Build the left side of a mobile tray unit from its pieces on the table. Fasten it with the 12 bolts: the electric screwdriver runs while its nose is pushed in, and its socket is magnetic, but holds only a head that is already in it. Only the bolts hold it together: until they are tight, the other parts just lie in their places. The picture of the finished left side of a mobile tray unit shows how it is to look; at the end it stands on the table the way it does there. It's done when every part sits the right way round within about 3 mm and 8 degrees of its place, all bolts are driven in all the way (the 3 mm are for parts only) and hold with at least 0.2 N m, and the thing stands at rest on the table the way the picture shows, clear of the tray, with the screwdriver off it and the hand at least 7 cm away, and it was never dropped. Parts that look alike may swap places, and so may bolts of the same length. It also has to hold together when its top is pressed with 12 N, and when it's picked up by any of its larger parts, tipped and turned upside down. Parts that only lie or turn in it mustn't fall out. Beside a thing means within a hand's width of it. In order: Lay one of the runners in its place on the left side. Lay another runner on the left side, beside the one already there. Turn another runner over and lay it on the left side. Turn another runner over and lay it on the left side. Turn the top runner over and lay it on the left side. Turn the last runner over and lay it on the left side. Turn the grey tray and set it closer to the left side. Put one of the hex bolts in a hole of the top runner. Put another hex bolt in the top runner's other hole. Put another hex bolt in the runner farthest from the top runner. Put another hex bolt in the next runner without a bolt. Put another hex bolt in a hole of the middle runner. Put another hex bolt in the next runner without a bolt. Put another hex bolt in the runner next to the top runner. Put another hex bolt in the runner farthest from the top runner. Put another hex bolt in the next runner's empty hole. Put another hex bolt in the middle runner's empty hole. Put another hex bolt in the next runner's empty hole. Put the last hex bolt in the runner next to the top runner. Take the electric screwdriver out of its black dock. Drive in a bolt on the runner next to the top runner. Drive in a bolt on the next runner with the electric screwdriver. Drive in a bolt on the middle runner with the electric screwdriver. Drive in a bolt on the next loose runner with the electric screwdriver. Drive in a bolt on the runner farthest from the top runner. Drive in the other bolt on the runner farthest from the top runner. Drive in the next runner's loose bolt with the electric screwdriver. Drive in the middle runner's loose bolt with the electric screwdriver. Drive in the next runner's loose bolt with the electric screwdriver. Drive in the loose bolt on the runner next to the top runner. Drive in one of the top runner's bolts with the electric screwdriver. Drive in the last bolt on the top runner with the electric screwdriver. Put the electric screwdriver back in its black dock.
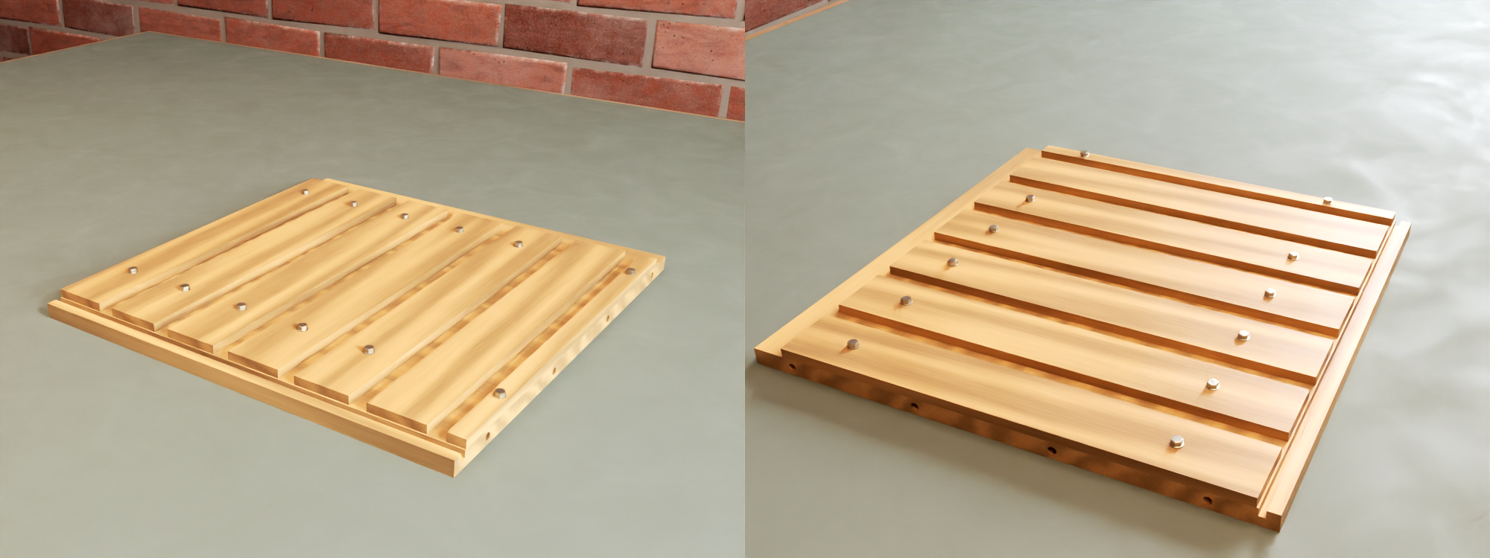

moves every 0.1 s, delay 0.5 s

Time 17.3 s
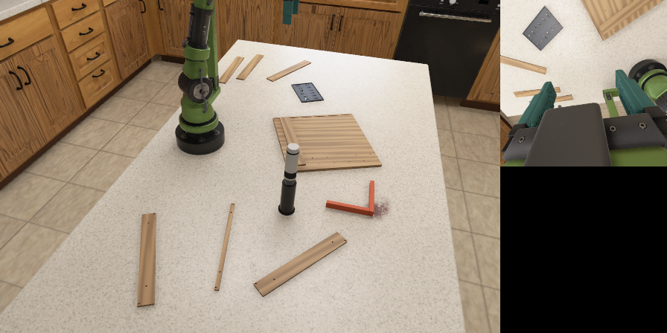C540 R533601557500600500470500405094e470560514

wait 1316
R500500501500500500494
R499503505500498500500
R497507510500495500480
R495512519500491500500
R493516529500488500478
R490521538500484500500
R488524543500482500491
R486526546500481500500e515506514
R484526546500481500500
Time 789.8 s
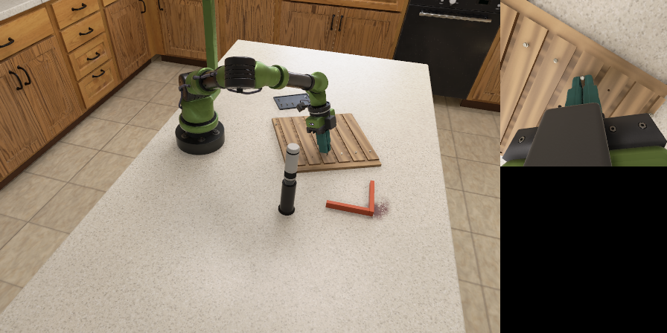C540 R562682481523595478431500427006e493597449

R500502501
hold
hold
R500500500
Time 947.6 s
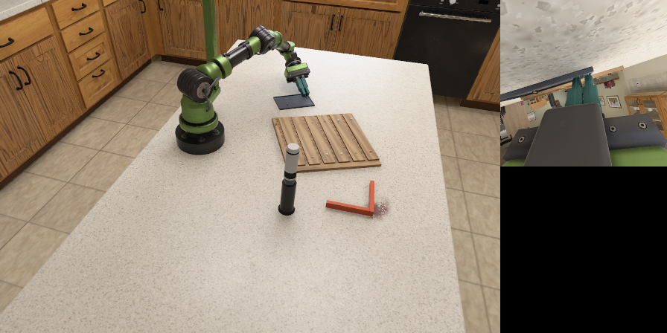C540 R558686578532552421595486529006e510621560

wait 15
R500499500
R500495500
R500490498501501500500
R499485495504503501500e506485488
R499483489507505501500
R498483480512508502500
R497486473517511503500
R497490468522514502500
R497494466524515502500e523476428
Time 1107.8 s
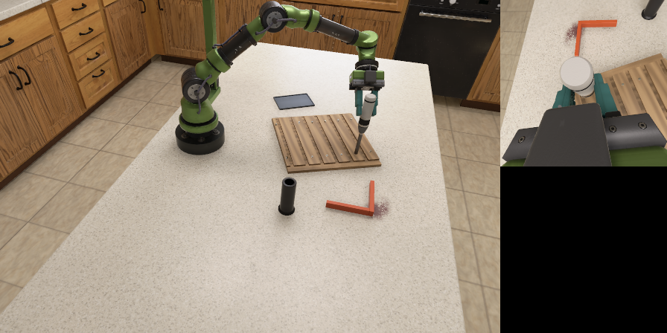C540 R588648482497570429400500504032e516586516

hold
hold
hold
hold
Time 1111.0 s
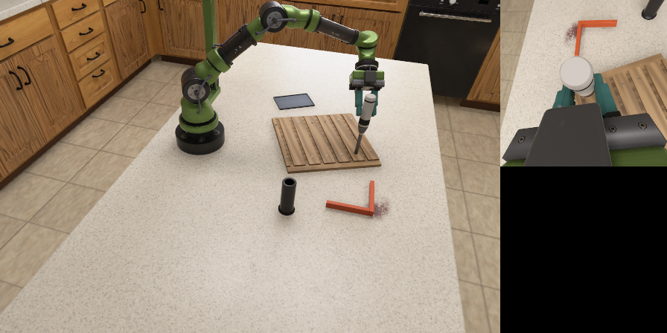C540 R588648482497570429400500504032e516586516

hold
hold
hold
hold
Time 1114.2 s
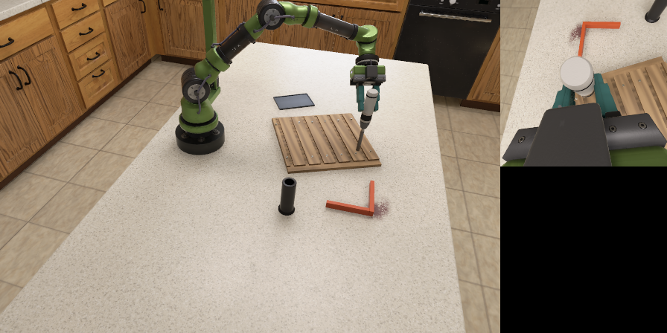C540 R591643482500571430400501501032e516587516

R504500500
R501499500
hold
hold
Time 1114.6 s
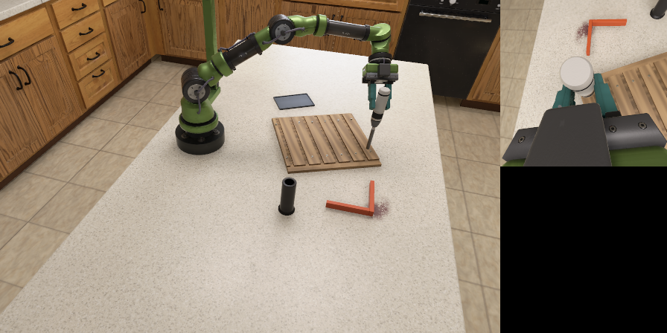C540 R599643483497571430400500504032e524599517

hold
hold
hold
hold
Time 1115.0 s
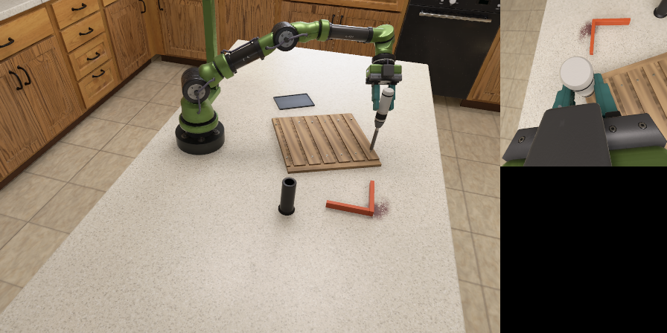C540 R601644483497570429400500504032e525601517

hold
hold
hold
hold
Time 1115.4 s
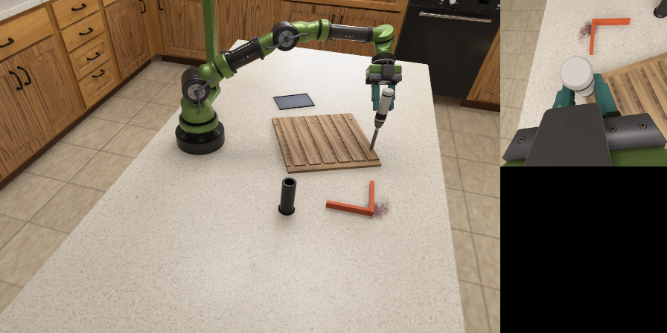C540 R601644483497570429400500504032e525601517

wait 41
R500500500
R500501501
R501503501
R501503501
R500502500
R499501500
R499502500
hold
R500503500
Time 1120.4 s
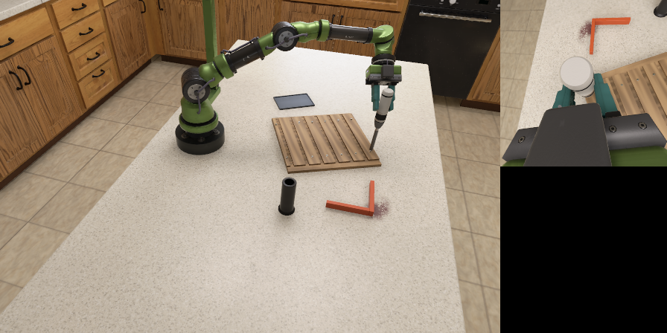C540 R601645483497570429400500504032e525601517

R500504501
R500505501
R499505501
R499506500
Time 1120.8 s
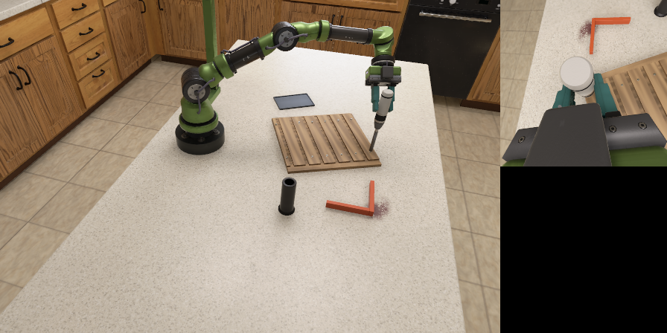C540 R601645483497570429400500504032e525601517

R500506500
R500507500
R500507500
R500507500
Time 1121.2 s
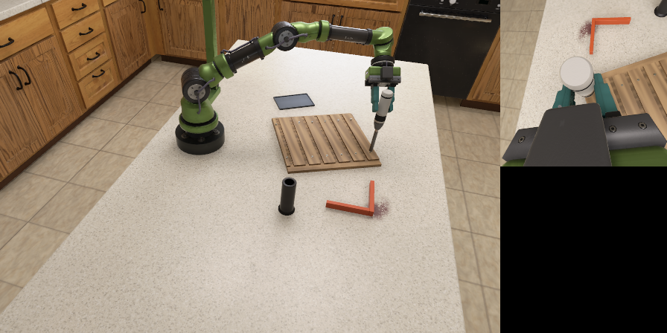C540 R601645483497570428400500504032e525601517

R500507500
hold
R500507500
hold
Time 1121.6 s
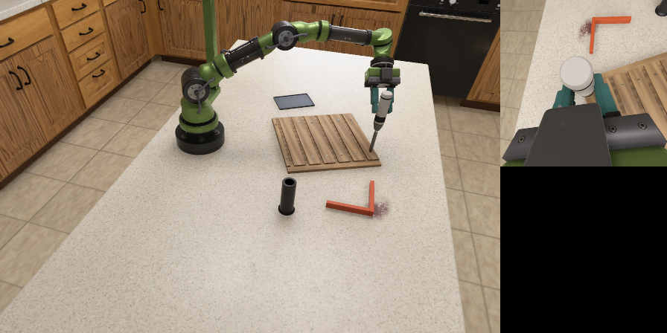C540 R601646483497570429400500504032e525601517

hold
hold
hold
R500507500
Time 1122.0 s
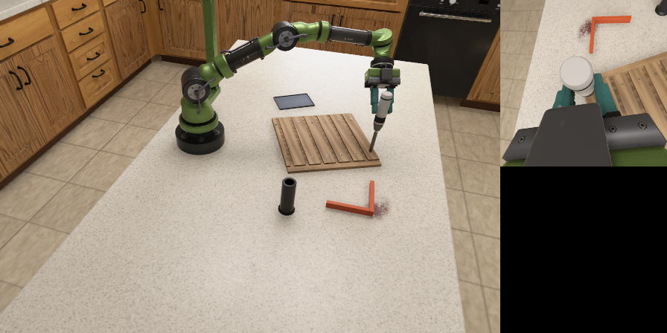C540 R601647483497570428400500504032e525601517

hold
hold
R499507500
hold
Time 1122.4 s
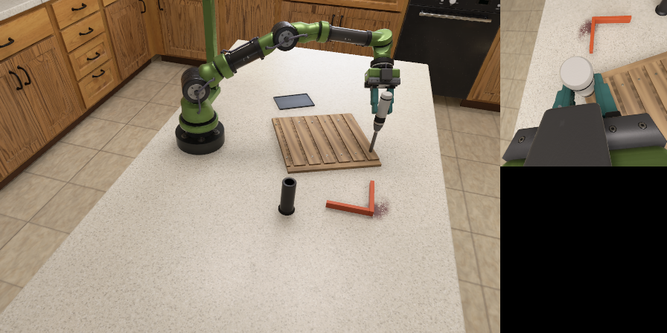C540 R601647483497570428400500504032e525601517

R500507500
R500508500
hold
hold
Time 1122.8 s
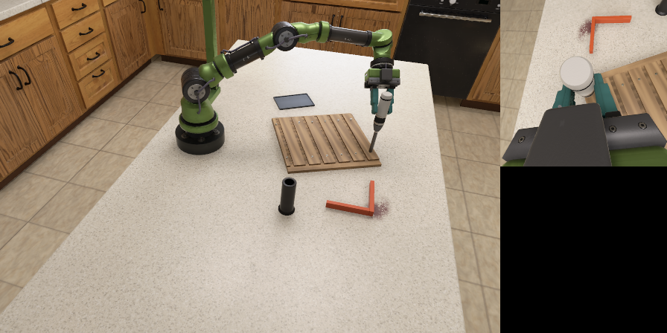C540 R601647483497570428400500504032e525601517

R500508500
hold
hold
R500508500
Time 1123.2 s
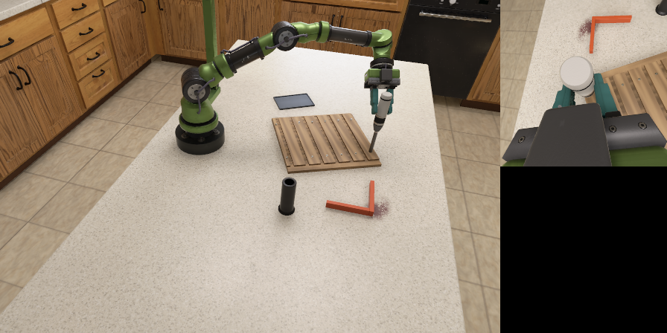C540 R601647483497570428400500504032e525601518

hold
hold
hold
hold
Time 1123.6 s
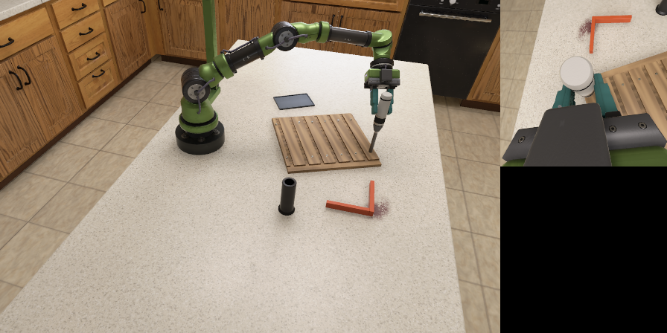C540 R601647483497570428400500504032e525601518

hold
R500508500
hold
hold
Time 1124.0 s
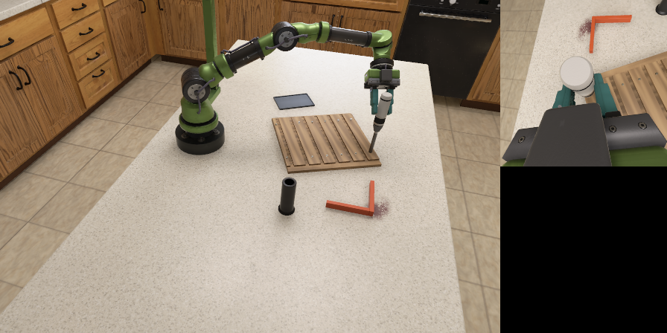C540 R601647483497570428400500504032e525601518

hold
R500507500
hold
hold
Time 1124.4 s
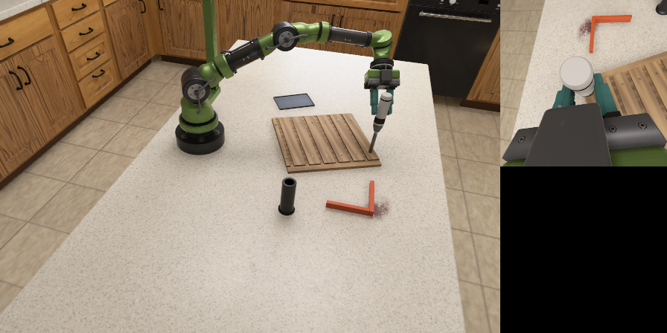C540 R601648483497570428400500504032e525601518

hold
hold
hold
hold
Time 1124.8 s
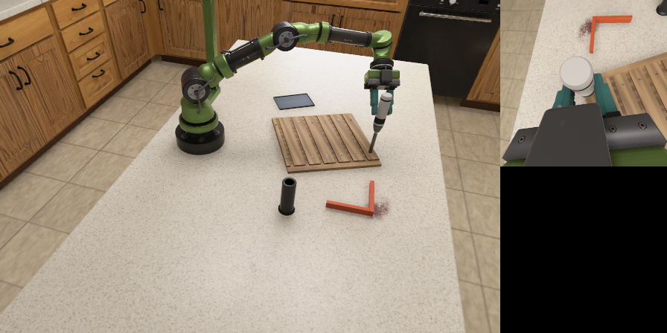C540 R601648483497570428400500504032e525601518

hold
hold
hold
hold
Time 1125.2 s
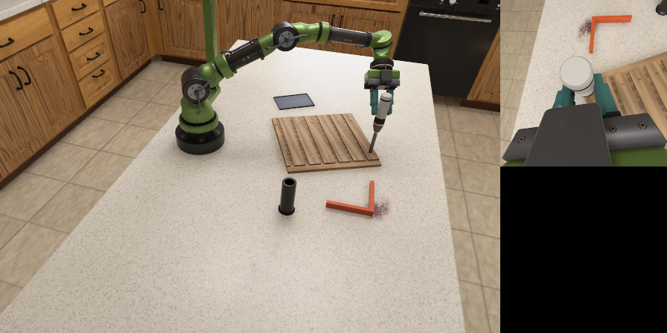C540 R601648483497570428400500504032e525601518

hold
hold
hold
hold
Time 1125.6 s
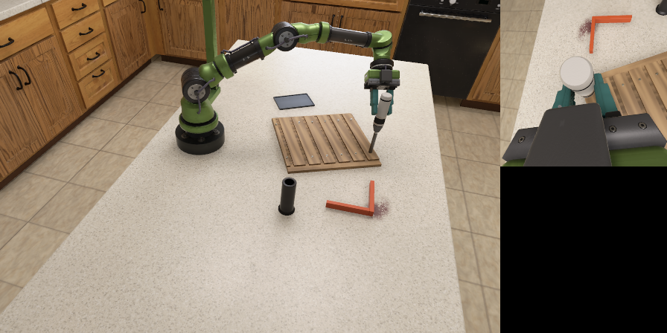C540 R601648483497570428400500504032e525601518

hold
hold
hold
hold
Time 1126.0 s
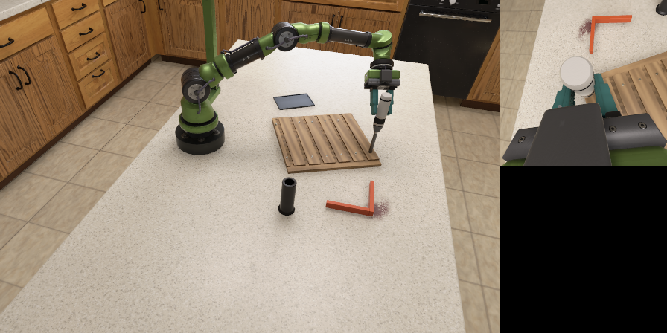C540 R601648483497570428400500504032e525601518

hold
hold
hold
hold
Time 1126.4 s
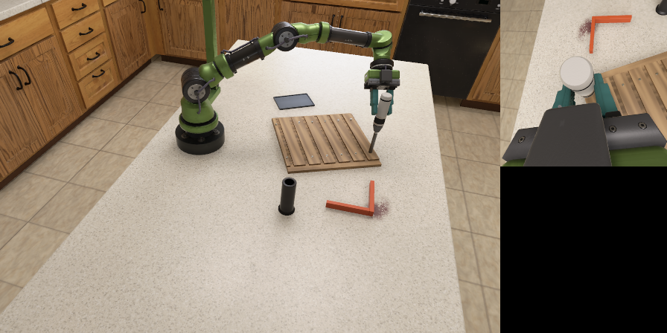C540 R601648483497570428400500504032e525601518

R500504500502499500500
R500499500502498500500
R500496500501498500500
R500496501501498500500
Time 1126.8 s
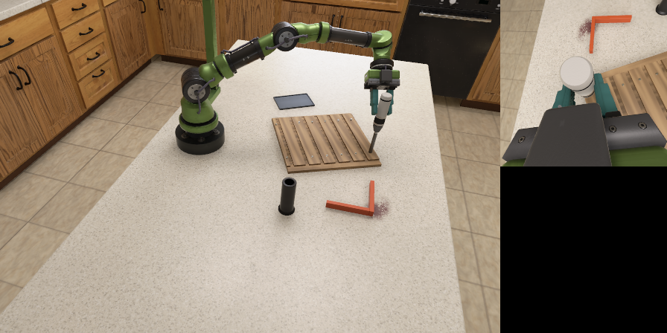C540 R601648483497570428400500504032e525601518

R500495501501498500500
R499493501
R499492501
R500493500
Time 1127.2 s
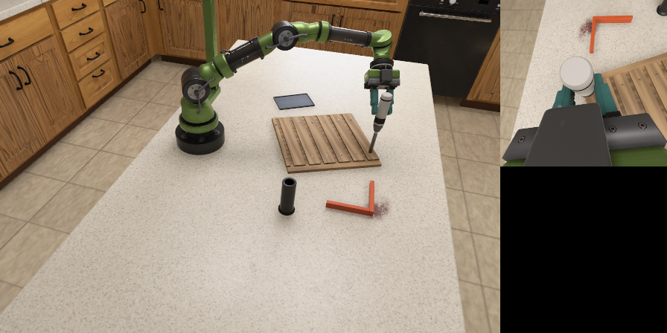C540 R601647483498570429400500502032e524600517

R501495499
hold
hold
R500499500
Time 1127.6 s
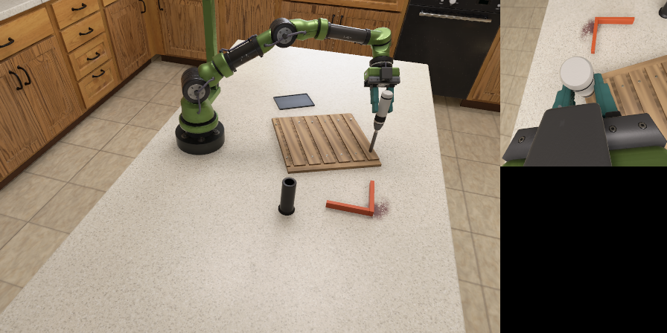C540 R601645483500571429400500500032e523598517

hold
hold
hold
hold
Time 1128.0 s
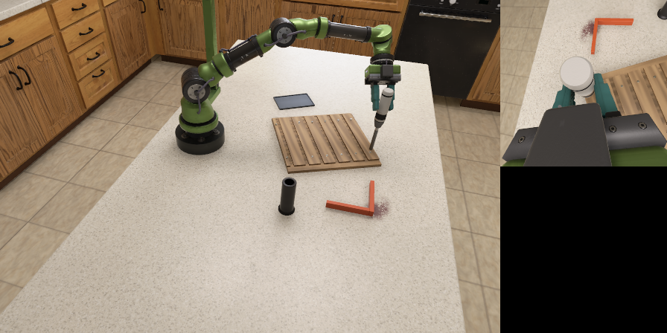C540 R601644483500571429400500500032e524598517

hold
hold
hold
hold
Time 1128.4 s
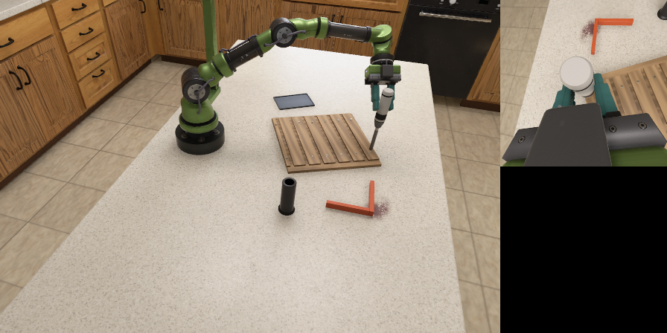C540 R601644483500571429400500500032e524598517

hold
hold
hold
hold
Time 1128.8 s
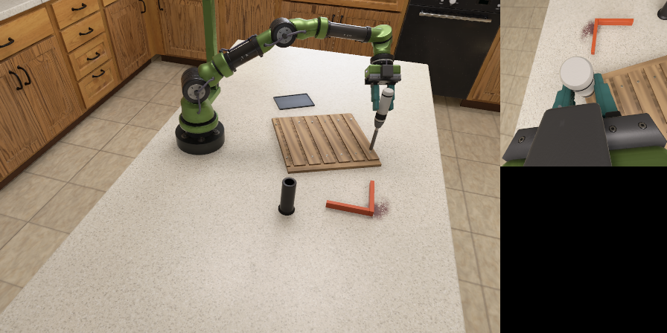C540 R601644483500571429400500500032e524598517

hold
hold
hold
hold
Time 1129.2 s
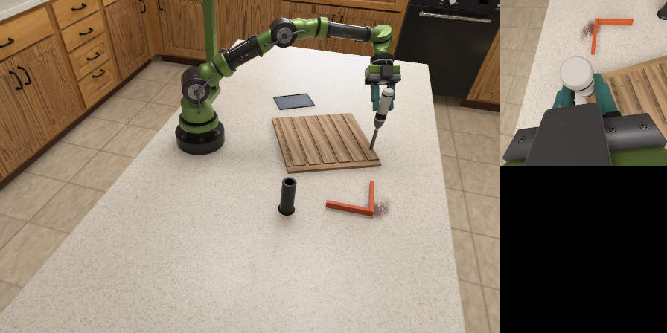C540 R601644483500571429400500500032e524598517

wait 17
R499498502
R499496506
R498493513500499500500
R497491523500497500500
R496490532500496500500
R495490541499495500500
R495492546499494500500
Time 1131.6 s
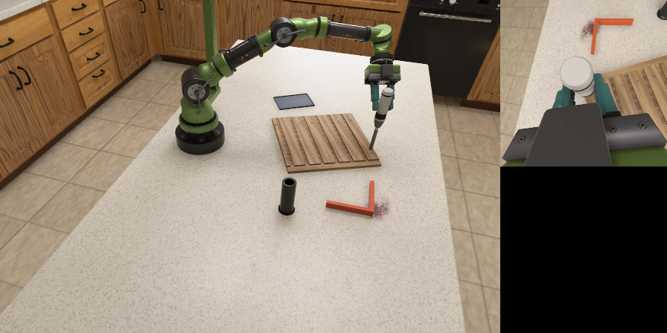C540 R601643484500571429400500500032e523598518

R494496550500494500500e492497519
R494501551500494500500
R496503549500495500500
R497506544500495500500
